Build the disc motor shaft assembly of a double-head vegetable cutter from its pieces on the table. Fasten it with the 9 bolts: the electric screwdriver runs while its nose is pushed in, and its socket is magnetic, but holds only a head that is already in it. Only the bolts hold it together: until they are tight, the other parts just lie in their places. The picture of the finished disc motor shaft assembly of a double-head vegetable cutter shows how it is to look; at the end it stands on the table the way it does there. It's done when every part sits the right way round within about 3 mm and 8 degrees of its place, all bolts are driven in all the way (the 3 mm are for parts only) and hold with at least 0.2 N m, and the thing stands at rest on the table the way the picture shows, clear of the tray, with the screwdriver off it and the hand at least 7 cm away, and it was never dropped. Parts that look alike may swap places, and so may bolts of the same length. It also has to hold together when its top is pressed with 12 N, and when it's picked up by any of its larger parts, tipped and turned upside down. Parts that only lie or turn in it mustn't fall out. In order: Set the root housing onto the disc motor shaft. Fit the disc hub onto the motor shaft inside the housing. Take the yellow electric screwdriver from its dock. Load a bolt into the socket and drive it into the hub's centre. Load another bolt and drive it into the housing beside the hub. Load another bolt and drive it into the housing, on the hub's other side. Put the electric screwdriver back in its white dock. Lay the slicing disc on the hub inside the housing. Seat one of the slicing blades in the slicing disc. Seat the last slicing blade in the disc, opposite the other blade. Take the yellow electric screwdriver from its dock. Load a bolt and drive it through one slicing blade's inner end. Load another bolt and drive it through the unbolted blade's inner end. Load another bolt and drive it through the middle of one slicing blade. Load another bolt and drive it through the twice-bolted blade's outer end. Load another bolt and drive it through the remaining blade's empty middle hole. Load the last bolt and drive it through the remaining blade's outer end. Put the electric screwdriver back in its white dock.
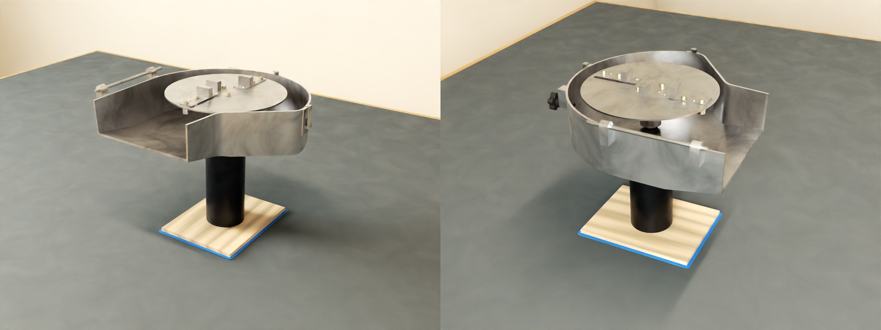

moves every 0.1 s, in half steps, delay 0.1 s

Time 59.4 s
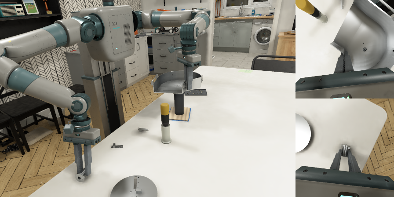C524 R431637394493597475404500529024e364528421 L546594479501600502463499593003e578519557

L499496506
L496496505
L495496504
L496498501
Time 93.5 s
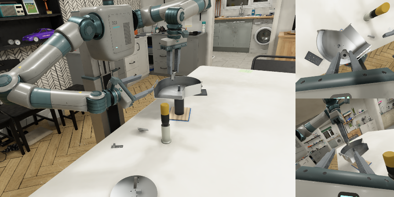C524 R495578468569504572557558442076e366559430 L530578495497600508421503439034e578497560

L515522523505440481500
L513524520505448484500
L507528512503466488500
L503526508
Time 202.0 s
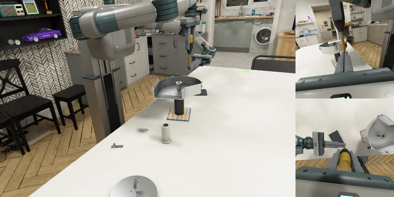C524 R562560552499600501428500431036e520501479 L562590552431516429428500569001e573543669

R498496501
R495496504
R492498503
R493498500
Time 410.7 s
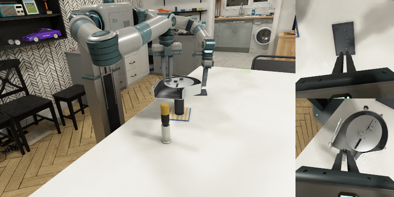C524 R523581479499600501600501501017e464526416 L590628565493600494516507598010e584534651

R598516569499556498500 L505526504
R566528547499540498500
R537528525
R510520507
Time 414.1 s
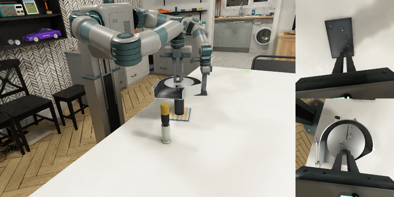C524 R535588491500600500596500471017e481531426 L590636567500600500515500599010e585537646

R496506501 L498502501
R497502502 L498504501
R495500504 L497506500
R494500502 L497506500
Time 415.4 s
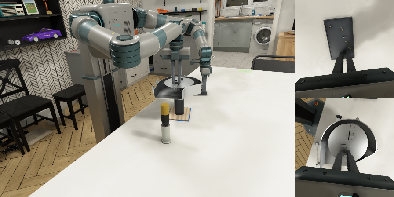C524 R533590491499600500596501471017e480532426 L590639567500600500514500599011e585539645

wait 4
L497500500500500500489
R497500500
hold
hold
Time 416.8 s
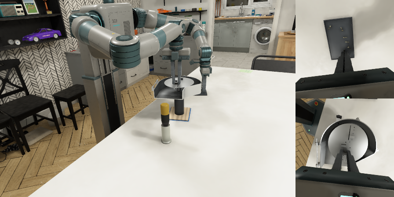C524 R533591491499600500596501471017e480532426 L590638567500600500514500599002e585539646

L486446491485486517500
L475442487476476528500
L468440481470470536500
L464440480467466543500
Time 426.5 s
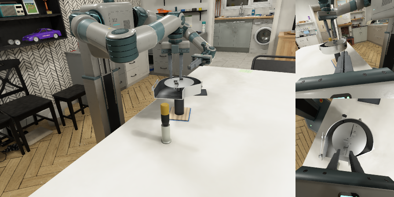C524 R532582487499600501599501486035e477526423 L562590552431515429428500569002e572544669

R472494433500434500505
R472492433500434500500
R472492433500432500504
R472492433499432498500
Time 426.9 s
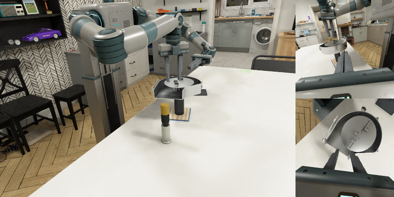C524 R528581476499600501597500522045e468525418 L562590552431516429428500569002e572544669

R471492432499432498505
R471494432499432498500
R472496433500434500504
R472500433500434500500
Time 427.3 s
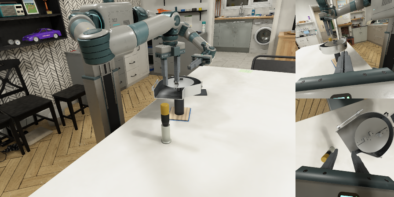C524 R523580465500600500582500557055e457524413 L562590552431516429428500569002e572544669

R473502435500434500500
R473504435500432500500
R473508435500432500500
R471514436500432500500e446496486
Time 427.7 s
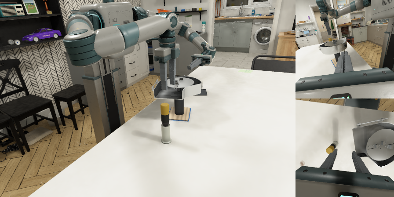C524 R519581455500600500555500584059e448523410 L562590552431516429428500569002e572544669

R473520438500432500504
R474526439500432500500
R477528447500438500500
R482526456499448498500
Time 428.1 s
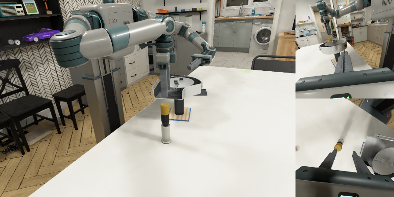C524 R516584444500600501520500598063e439523408 L562590552431516429428500569002e572545669

R485520471499462498500
R491512482
R494504492500490500503
hold
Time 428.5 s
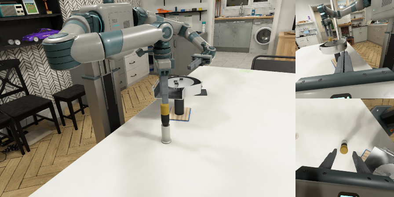C524 R513588439500600500495500600063e434525407 L562589552431516429428500569002e572545669

R498498501500500500494
hold
hold
hold
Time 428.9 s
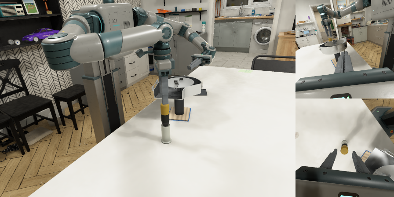C524 R513588438500600500494500600060e434525407 L562590552431516429428500569002e572545669

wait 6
R497502500
R497522500
R497542500
R497560500
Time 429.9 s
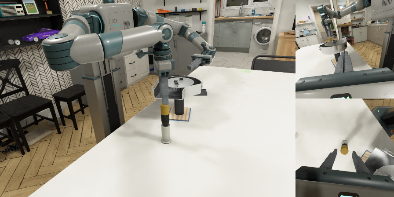C524 R513589438500600500494500600060e434525407 L562590552431516429428500569002e572545669

R498566501
R498568501
R497568502
R498566501
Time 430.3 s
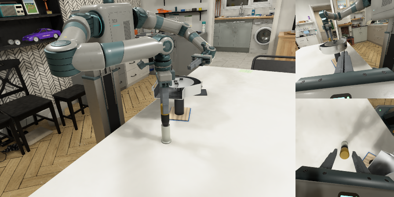C524 R513600438500600500494500600060e434530408 L562590552431516429428500569002e572545669

R497562500
R499552498
R497538500
R498524501
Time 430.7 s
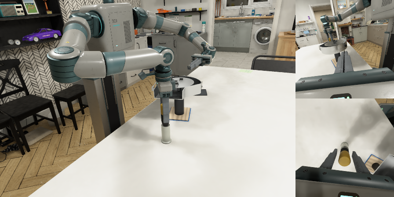C524 R513610438500600500494500600060e434535409 L562590552431516429428500569002e572545669

R498514501
Re503496500
hold
hold
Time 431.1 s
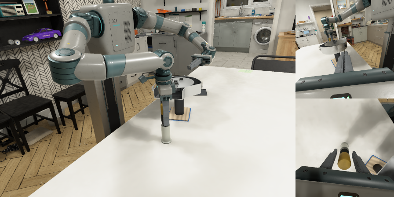C524 R513613438500600500494500600060e433537409 L562589552431516429428500569002e572545669

R497498500500500500460
R497498500500500500460
R497498500500500500460
R498498501500500500490
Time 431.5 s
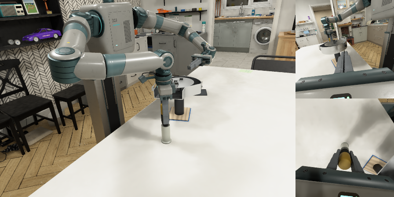C524 R513613438500600500494500600036e434536409 L562590552431516429428500569002e572544669

R498498501500500500490
R498498501500500500490
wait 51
R497492502
R497484502
R498472501
R498462501
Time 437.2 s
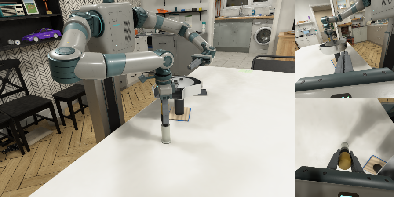C524 R513612438500600500494500600036e434536409 L562590552431516429428500569002e572544669

R497456500
R497454500
R497452500
R498452501
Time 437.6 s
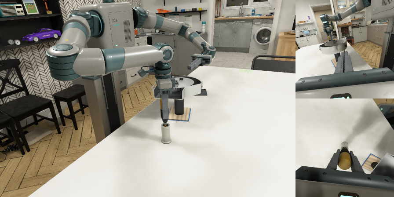C524 R513605438500600500494500600036e433533408 L562589552431516429428500569002e572544669

R497454500
R498454501
R498454501
R498454501
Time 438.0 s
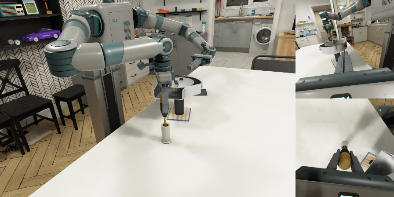C524 R513598438500600500494500600036e433530408 L562590552431516429428500569002e572544669

R498456501
R500456500
R497456500
R498456501
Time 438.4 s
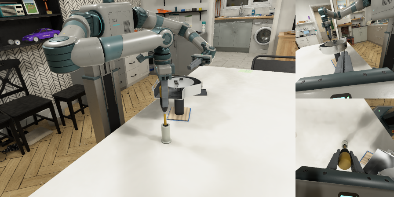C524 R513592438500600500494500600036e434527407 L562590552431516429428500569002e572544669

R498454501
R500452503
R505440516500496500500
R513424533500490500500
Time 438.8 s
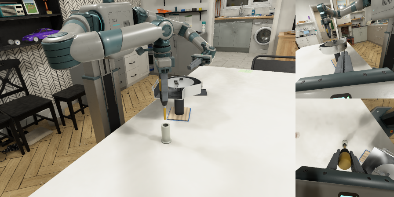C524 R513585438500600500494500600036e434524407 L562590552431516429428500569002e572544669

R522408556500484500500e556454508
R531400574500482500500
R538400589500480500500
R541408600500478500500e597442524
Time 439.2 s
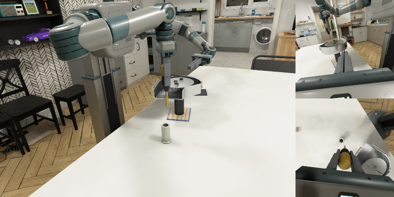C524 R517571447500600500486500599036e441518408 L562589552431516429428500569002e572544669

R544418607500478500500e600428532 Le503504500
R546428613500478500500
R549440616500478500500
R551446620502478499500e610456555
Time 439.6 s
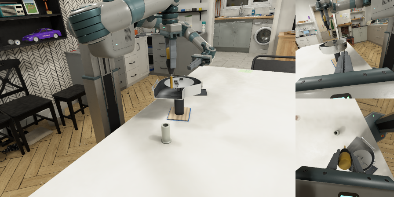C524 R525558464500600500473500596036e457507412 L561590552431516429428500569002e572544669

R551456622502478499500
R552464627502480499500
R553470628500480500500
R554476630500478500500
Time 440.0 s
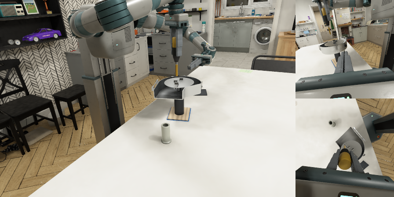C524 R534551484500600500462500593036e475500422 L562590552431516429428500569002e572544669

R554482630502478499500
R553488628502478499500
R553492628502478499500
R554496627502478499500
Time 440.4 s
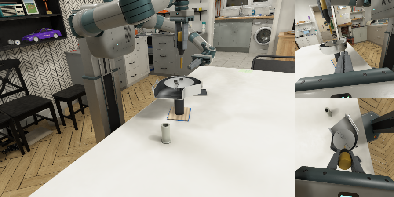C524 R543549505499600500451500587036e493497436 L562590552431515429428500569002e572544669

R553500628502478499500
R553502628500480497500
R553506628500480497500
R552510627500480497500
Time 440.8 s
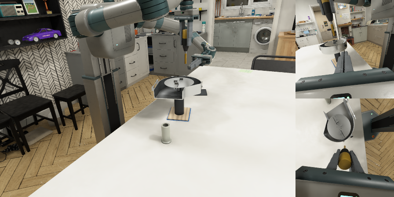C524 R552549526499600500441499580036e507496453 L562590552431516429428500569002e572544669

R550516618502480499500
R543520606502482499500
R530522573
R515520539500492497500
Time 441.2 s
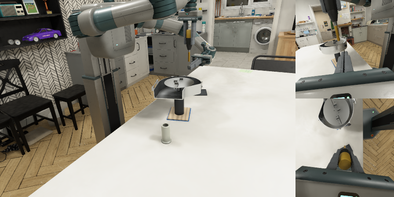C524 R561552546499600500432499574036e517497471 L562590552431515429428500569002e572544669

R503512513
hold
R496500498
hold
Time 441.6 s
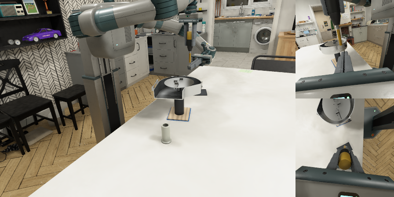C524 R562555549500600501431500572036e519499476 L562590552431516429428500569002e572544669

hold
R497496500
hold
hold
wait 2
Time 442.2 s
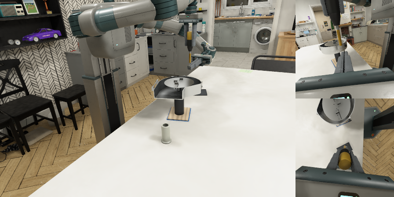C524 R562555549500600500431500572036e519499476 L562590552431516429428500569002e572544669

hold
R496502505
R496510511
R495516516
R495516516
R494512512
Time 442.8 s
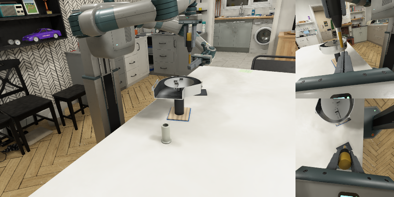C524 R562557550500600500431500572036e520500477 L562590552431516429428500569002e572544669

R495510506
R497506502
R498504501
R498502501
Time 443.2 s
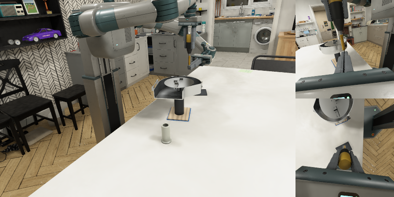C524 R562559552500600500431500572036e520501478 L562590552431516429428500569002e572544669

R495500504
R493498500
R492498499
R495498496
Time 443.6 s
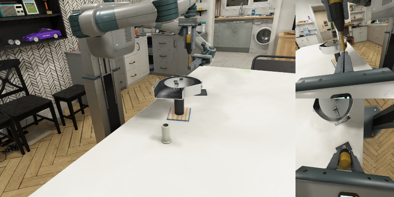C524 R562560552500600500431500572036e520501478 L562590552431516429428500569002e572544669

R496498495500502500500
R499498496 L497496500
R500498500
R498498501
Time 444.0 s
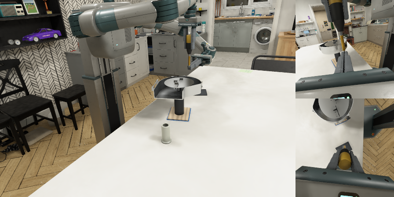C524 R562560552500600501431499573036e520502478 L562590552432516429428500569002e572544669

R495498504
R494498502
R492498499
R495498496
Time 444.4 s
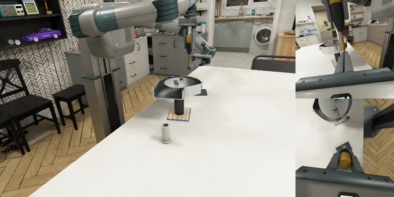C524 R562560552500600500431500573036e520501478 L562590552431516429428500569002e572544669

R496498495500496500500
R498498497500468500500
R497498500500434500500
R497498500500406500500
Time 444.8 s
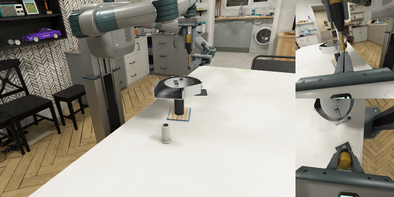C524 R562560552500600501429500570036e520502478 L562590552432516429428500569002e572544669

R496500501500394500500
R497500500500390500500
R497500500500388500500
R497498500500388500500
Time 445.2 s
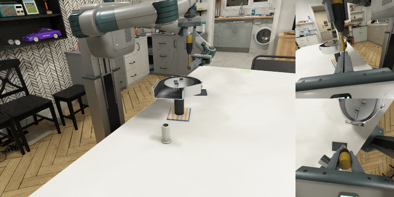C524 R562560552500600501401500514036e520503478 L562590552431516429428500569002e572544669

R497496500500388500500
R496498501500390500500
R496498501500394500500
R496498501500420500500
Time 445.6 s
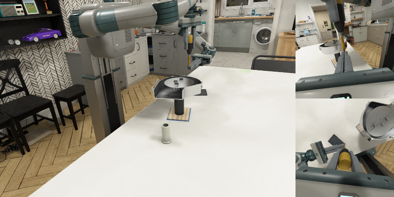C524 R562560552500600501411500454036e520504478 L562589552431516429428500569001e572544669

hold
hold
hold
hold
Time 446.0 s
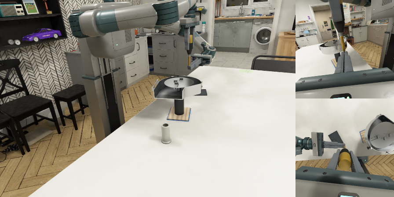C524 R562561552500600501427500431036e520504478 L562590552431516429428500569001e572544669

hold
hold
L497498500500500500514
L497498500500500500509
hold
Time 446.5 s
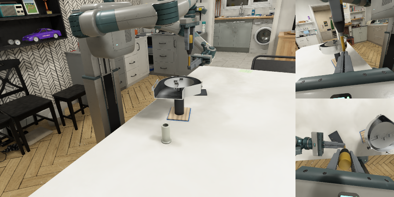C524 R562561552500600501427500431036e520504478 L562589552431516429428500570015e572544669

hold
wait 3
R497494500
R497490500
R497482500
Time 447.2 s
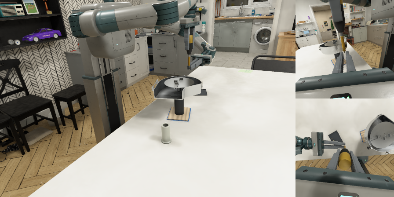C524 R562561552500600501427500431036e520504478 L562590552431515429428500570010e572544669

R497476500
R496468498
R496468498e497472502
R496474498
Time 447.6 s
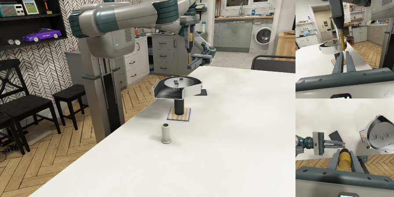C524 R562557552499600501427500431036e520503478 L562590552431515429428500570010e572544669

hold
R497492500
hold
hold
